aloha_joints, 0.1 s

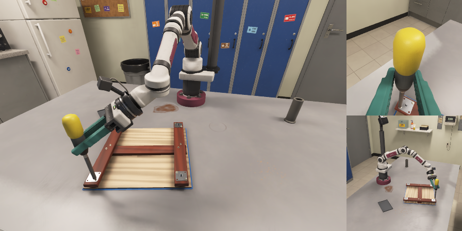R joints -1 57 68 -96 50 -81, 650 -154 171, 56 -67 -49, -77 -64 0, 29. Camera 867 158 434, -81 -26 -52, -29 96 -2
[-0.014, 0.992, 1.194, -1.676, 0.871, -1.416, 0.37]

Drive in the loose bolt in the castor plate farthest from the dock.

[-0.014, 0.995, 1.201, -1.686, 0.870, -1.401, 0.00]
